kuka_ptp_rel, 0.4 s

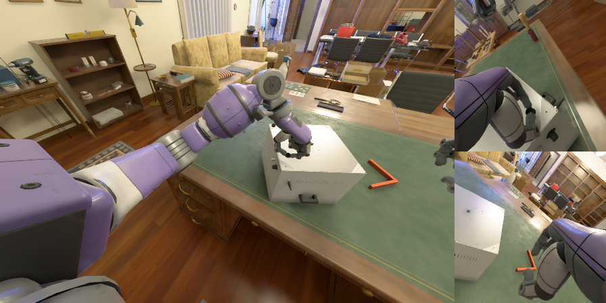R joints 69 37 -15 120 40 -98 22, 545 -216 312, 20 0 -98, 96 18 20, 15, tips 17 26 107, 17 68 108, 7 43 74, -10 40 66. L joints 80 25 -36 90 76 -91 -35, 533 61 220, 0 0 -100, -17 99 0, 4, tips 18 -33 106, 19 -58 108, 6 -44 64, -10 -42 57. Torso joints 430. Base. Head 32 44. Camera 156 44 556, 61 39 -69, 54 -84 0

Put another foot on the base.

R: GRIP(14.9)
L: PTP_REL {A1 -0.12, A2 0.04, A3 -0.03, A4 0.00, A5 -0.04, A6 0.10, A7 -0.08}
L: GRIP(0.0)
